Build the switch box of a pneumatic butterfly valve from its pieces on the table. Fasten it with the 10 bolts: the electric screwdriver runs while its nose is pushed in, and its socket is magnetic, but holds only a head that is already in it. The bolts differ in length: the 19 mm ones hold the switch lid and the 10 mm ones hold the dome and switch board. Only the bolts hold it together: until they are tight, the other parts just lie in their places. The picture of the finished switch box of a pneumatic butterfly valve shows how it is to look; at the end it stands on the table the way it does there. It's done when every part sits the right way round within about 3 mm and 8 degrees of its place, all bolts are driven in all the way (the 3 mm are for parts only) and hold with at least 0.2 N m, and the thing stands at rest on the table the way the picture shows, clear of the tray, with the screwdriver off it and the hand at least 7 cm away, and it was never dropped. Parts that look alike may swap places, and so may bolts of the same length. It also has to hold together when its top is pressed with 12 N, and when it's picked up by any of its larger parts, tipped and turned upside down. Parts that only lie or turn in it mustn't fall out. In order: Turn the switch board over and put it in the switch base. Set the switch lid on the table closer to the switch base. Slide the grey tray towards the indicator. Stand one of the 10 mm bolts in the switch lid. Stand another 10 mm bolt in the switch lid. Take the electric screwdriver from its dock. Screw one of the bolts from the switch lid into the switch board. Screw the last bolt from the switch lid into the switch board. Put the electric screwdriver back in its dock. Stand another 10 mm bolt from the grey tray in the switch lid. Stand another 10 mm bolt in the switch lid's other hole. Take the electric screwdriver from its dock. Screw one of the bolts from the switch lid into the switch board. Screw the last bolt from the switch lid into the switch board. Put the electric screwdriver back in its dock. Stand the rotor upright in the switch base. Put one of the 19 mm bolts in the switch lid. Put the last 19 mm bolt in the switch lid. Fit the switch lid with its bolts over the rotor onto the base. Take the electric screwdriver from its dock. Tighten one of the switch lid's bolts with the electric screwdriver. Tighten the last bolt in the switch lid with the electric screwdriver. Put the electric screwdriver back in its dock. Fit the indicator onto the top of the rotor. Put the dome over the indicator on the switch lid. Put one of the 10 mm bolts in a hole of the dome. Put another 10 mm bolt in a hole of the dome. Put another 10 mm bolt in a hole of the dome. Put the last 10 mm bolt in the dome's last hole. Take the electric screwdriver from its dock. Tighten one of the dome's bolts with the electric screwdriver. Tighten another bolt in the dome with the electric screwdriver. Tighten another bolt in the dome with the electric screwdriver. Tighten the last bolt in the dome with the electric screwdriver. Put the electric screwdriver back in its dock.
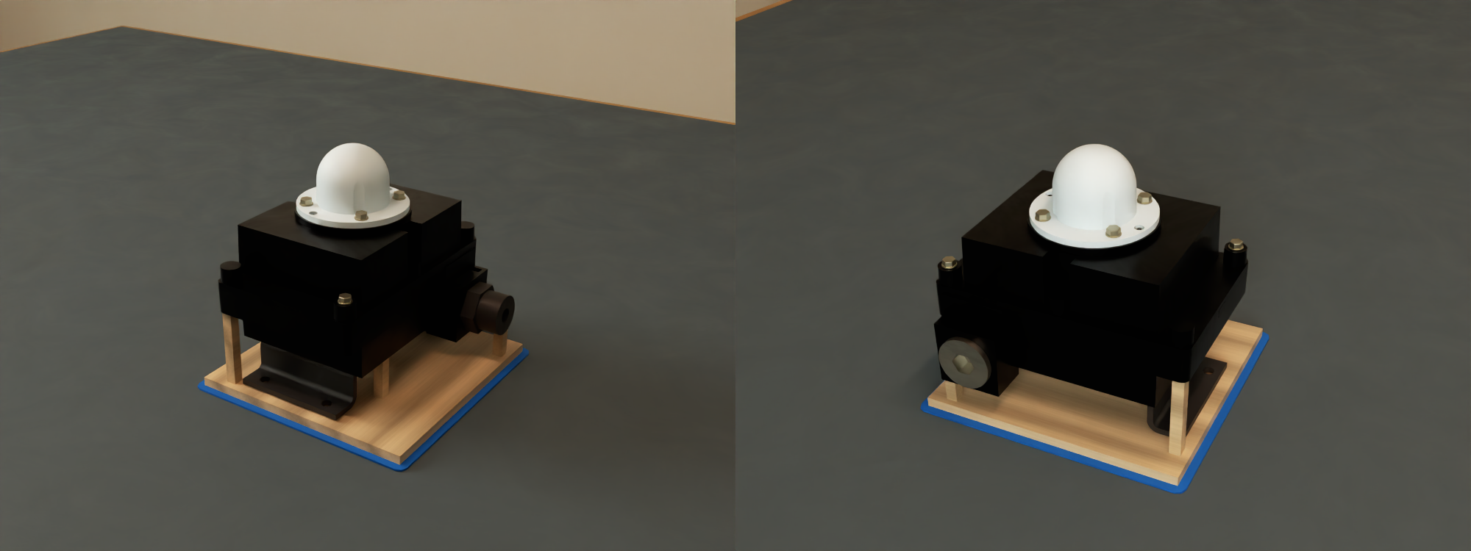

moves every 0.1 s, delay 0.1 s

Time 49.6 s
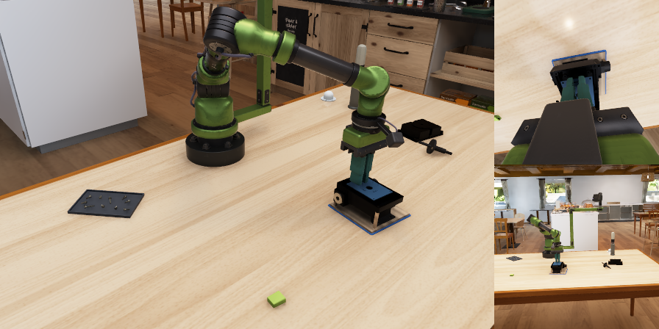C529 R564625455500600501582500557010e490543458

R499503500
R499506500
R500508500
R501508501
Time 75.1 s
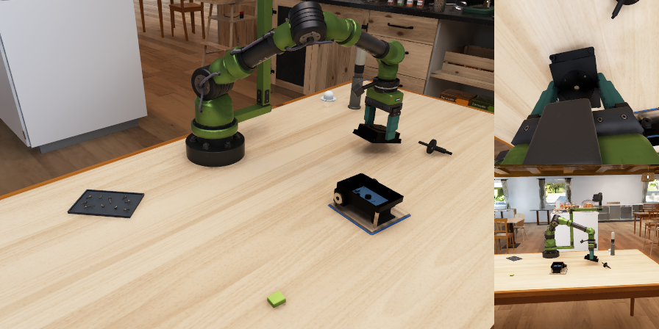C529 R592628528503600501549500413075e530543486

R458505471505501492500e451486467
R461506472505501491500
R467508477505500492500
R474510483504500493500
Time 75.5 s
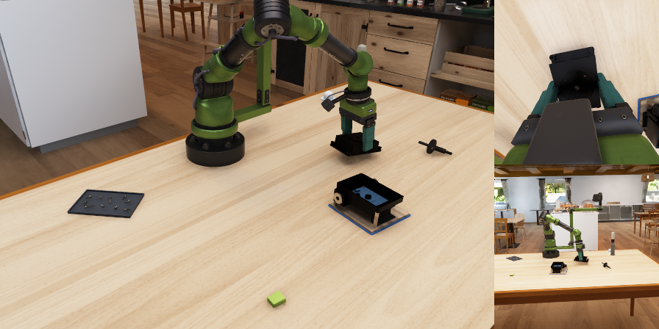C529 R575631515515599508549500413075e510537472

R483511489503500495500
R490510493
R496506497
R498503500
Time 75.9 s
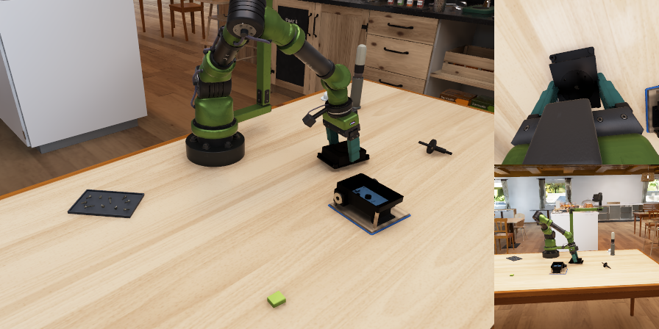C529 R566635510522597513549500413075e500536467

hold
R500500500
R501499499500500499500
hold
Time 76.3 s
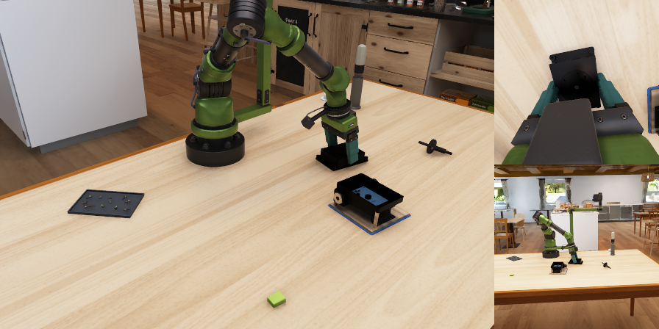C529 R566636510522597513549500413075e500537467

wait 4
R500500500
hold
R499501500
R499502500
R500503500
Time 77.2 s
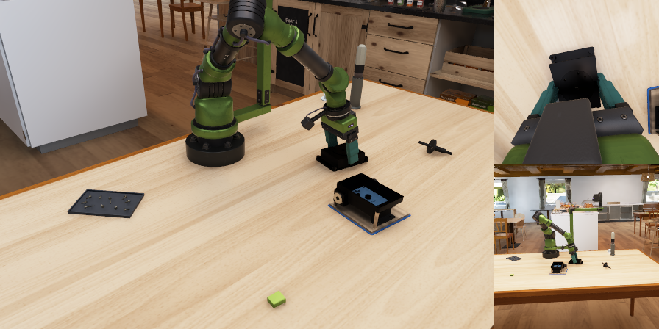C529 R566636510523597513549500413075e500537466

R500502501
R500501501500500500516
hold
hold
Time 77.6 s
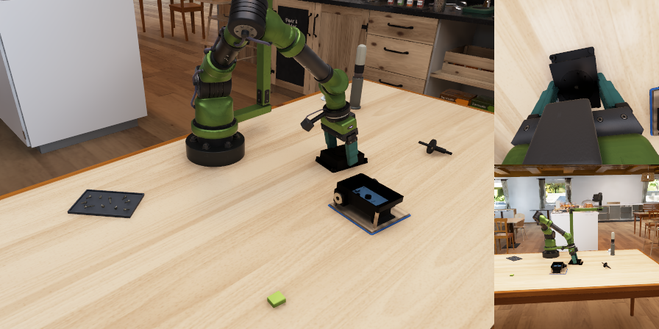C529 R566637510522597513549500413075e500537466

hold
hold
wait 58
R500497500
R500494500
